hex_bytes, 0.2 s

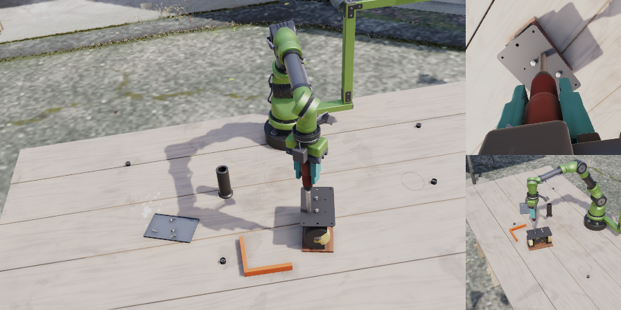R 92 971 1060, 0 100 -1, -83 0 56, 35. Camera 1210, -7 64 77, 99 11 0

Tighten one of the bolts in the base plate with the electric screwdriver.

7FF80180B800800800BC4
